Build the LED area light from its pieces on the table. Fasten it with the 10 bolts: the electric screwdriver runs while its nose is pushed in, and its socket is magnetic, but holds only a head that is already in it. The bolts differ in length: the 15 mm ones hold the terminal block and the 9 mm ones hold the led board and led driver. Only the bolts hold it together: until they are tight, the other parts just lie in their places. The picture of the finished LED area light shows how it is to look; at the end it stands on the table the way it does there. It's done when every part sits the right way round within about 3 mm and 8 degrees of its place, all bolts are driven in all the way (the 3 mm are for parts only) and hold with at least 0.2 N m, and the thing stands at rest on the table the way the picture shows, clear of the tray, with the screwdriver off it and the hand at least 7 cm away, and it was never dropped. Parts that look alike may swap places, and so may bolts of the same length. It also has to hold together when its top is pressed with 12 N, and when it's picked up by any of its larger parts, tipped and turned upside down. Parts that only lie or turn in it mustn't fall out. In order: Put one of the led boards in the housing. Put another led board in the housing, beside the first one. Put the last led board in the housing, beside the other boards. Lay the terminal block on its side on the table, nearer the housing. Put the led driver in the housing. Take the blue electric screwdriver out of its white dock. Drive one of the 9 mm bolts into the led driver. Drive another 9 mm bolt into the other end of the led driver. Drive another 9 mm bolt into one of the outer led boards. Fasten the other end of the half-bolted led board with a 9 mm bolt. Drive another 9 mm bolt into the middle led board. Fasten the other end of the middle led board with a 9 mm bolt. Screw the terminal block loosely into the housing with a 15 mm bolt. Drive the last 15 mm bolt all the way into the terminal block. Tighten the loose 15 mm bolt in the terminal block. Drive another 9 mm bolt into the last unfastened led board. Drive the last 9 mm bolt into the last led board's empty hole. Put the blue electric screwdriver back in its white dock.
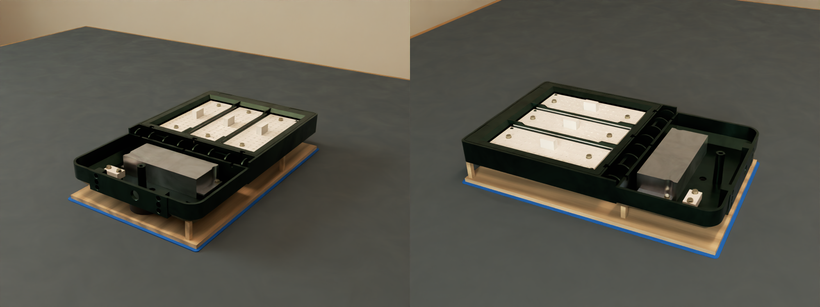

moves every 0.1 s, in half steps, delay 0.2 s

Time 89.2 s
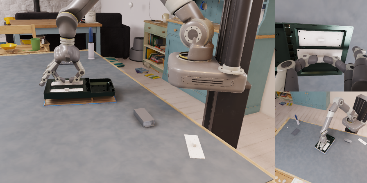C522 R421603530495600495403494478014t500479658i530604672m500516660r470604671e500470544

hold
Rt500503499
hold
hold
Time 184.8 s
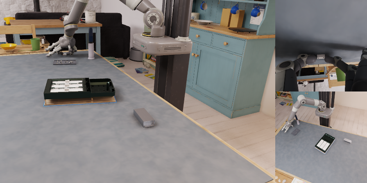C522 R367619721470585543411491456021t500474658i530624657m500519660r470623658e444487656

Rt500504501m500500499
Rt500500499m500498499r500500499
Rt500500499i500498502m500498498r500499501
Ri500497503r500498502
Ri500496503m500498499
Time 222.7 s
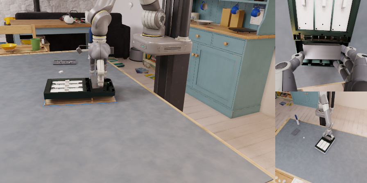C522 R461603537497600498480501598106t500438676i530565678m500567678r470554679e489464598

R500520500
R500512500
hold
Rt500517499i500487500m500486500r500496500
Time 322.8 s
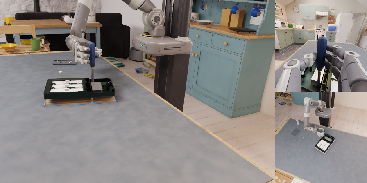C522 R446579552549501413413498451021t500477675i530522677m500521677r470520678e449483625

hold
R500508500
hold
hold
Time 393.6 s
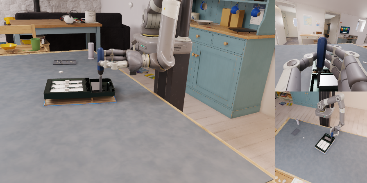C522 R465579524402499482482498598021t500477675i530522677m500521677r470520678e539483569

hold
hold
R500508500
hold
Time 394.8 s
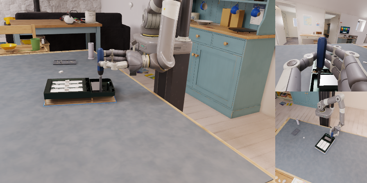C522 R465579524402499482482498598021t500477675i530522677m500521677r470520678e539484568

R500510500
hold
Rm500492498
hold
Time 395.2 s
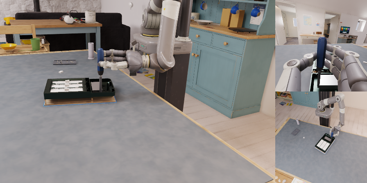C522 R465579524402499482482498598021t500477675i530522677m500521677r470520678e539484568

Rm500491497r500489496
Rt500515495i500487495m500488495r500486494
Rm500489496r500487495
Ri500489496r500488496
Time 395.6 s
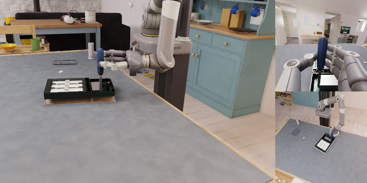C522 R465580524402499481481498598021t500477674i530523678m500522678r470521678e539484568

Rt500518493m500491497
Rr500489496e634532516
hold
Ri500490497r500490497
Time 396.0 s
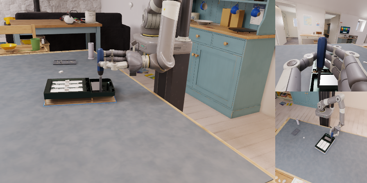C522 R465580524402499482482498598021t500477675i530522677m500521677r470520678e544485569

hold
Ri500491497
hold
hold
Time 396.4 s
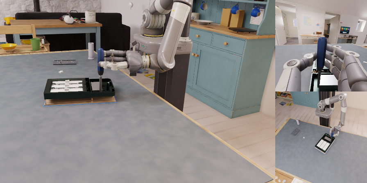C522 R465580524402499482482498598021t500477675i530522678m500521677r470520678e555488571

hold
hold
hold
hold
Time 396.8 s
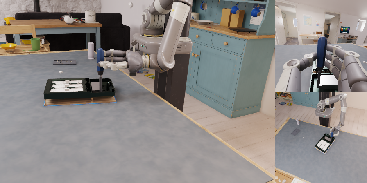C522 R465580524402499482482498598021t500477675i530522677m500521677r470520678e555488571

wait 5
Rr500489496
R502504499
R502496499
R500486500
R499478498
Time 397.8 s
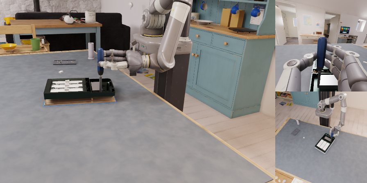C522 R465579523402499482482498598021t500477675i530522677m500521677r470520678e555487571

R499466498
R502466499
R500476500
R500488500
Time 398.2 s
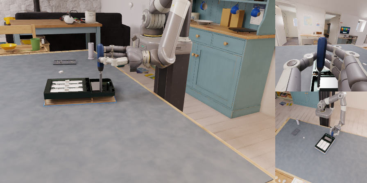C522 R465573523402499482482497598021t500477675i530522677m500521677r470520678e555482575

hold
hold
hold
hold
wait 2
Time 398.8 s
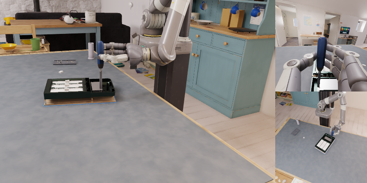C522 R465571523402499482482497598021t500477675i530522677m500521677r470520678e555481575

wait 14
Rr500488496
hold
Ri500491498
hold
hold
Ri500491497
hold
hold
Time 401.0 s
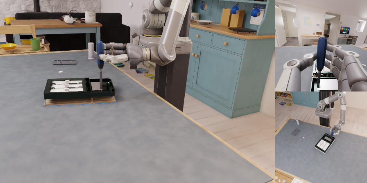C522 R465571523402499482482497598021t500477675i530522678m500521677r470520678e555481575

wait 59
Rr500488495
hold
hold
Rr500488496
hold
hold
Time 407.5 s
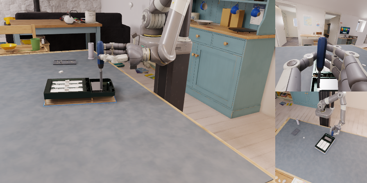C522 R465571523402499482482497598021t500477675i530522678m500521677r470520677e555481575

hold
hold
hold
hold
hold
hold
hold
hold
hold
Ri500490497
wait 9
R499482502498500499500
R497460503
R483462512489506497500
R463482522473514494500
R446500527462520493500
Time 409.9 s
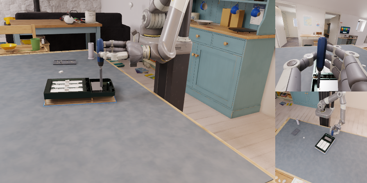C522 R465566524402500482482500598021t500477675i530522678m500521677r470520677e553476579

R440506529456522493500
R438510531454522493500
R440514535454524493500
R442514536453524496500
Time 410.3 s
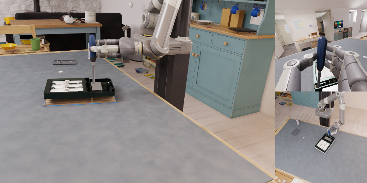C522 R453567529400503497498530595021t500477675i530522678m500521677r470520677e545477576

R445512538453524497500
R447512539454524499500
R447512539454524499500
R448512541454524501500
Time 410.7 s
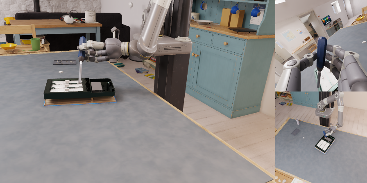C522 R440570537401508514516562577021t500477675i530522678m500521677r470520677e535478573

R450512540453524504500
R453512539456526505500
R454508541456526507500
R454508541454526508500
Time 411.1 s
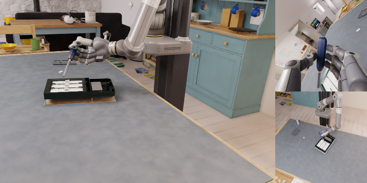C522 R428573545405514528526585546021t500477675i530522678m500521677r470520677e526479571

R455510543455526510500
R456510541457526511500
R460510539459526510500t500517493
R465508542460524512500
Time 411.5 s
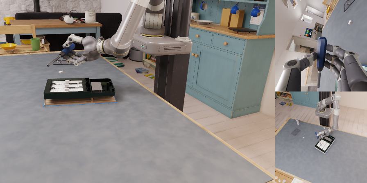C522 R417575554411520541526596509021t500477675i530522678m500521677r470520677e517479571

R465508542460524514500
R465508542462526514500
R464510540463526515500
R467510542463526515500e459500510
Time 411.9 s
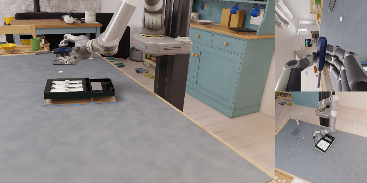C522 R409577563418526551514596475021t500477675i530522678m500521677r470520677e509480572

R466508540463526517500
R468508539463526517500
R470510538466524519500
R470508540466526519500
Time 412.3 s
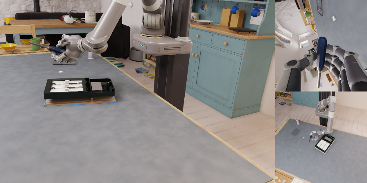C522 R400579572426532559494585448021t500477675i530522678m500521677r470520677e501480574

R469506543466526519500
R471506542467526521500
R473508542469528522500
R472510540469528522500
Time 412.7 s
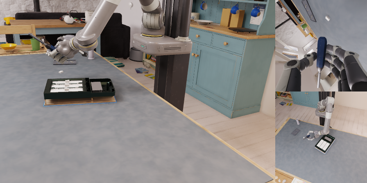C522 R393580582433538564471566431021t500477675i530522678m500521677r470520677e494481576

R473510542469528522500
R475508543470528524500
R474508546470528526500
R472510546470530526500
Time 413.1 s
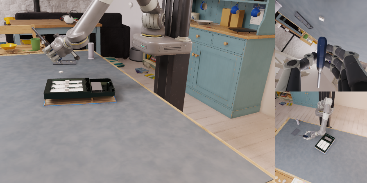C522 R387582592441543569445541427021t500477675i530522678m500521677r470520677e488482578

R472510546468530526500
R472510546469530528500
R472510546471532528500
R474510546473532527500
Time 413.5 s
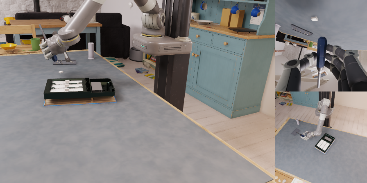C522 R381585602448548571424511436021t500477675i530522678m500521677r470520677e481483581

R474510546473532529500
R475510549474532531500
R476510551474532531500
R477508549473534529500
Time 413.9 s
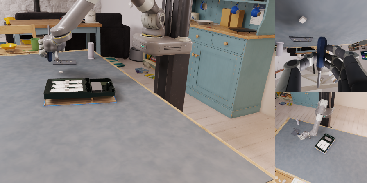C522 R376587613455553572411481459021t500477675i530522678m500521677r470520677e474485584

R477508547474534531500
R477510547476534532500
R477508549476534530500
R478508551478534530500i500490496
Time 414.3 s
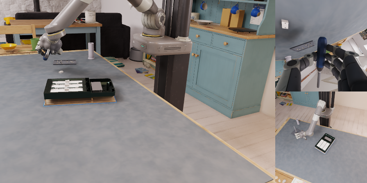C522 R371590625461558572412454490021t500477675i530522678m500521677r470520677e468487588

R478508553478534532500
R480510550479534534500e474504525
R480510552479534534500m500492498
R481510554480534531500r500489496
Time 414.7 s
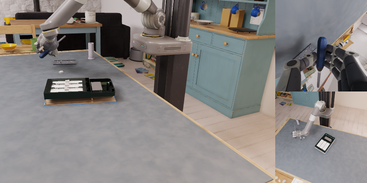C522 R366592636466562571427435522021t500476675i530521677m500521677r470520677e462488593

R481506554480536531500t500518493
R481506554481536533500
R483506553483536532500
R482508551483536532500
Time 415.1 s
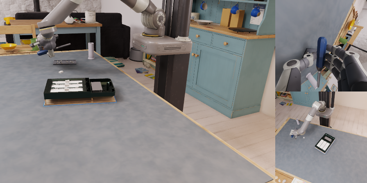C522 R363595648470565570456426550021t500476675i530521677m500521677r470520677e457490598

R483508553483536532500
R486508557485534532500i500491497
R487508554485534532500
R489506545487530527500
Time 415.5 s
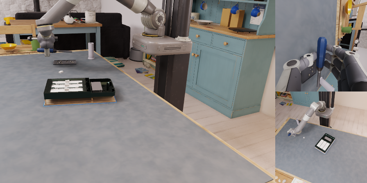C522 R359598660473567569492427568021t500476675i530521677m500521677r470520677e452493602

R491504538490524522500
R495506525492516515500
R500506515496508507500
R502508506499504504500
